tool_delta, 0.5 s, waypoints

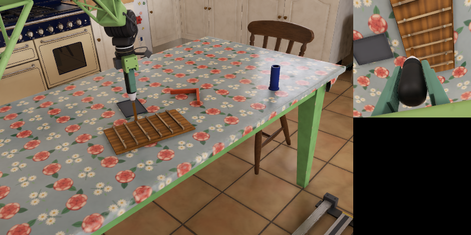R -203 477 1058, 1 100 0, 44 -1 -90, 36. Base. Camera 633, -4 50 87, 100 7 0

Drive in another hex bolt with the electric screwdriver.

R500500506501500500464
